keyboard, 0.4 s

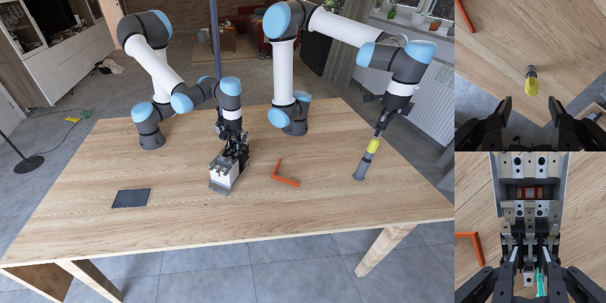R -4 606 765, 1 100 1, -86 0 50, 36. L 549 495 674, 0 100 0, 73 0 69, 60. Camera 760, -4 65 76, 100 6 0

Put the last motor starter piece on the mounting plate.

R> d1 f6 s1 x10
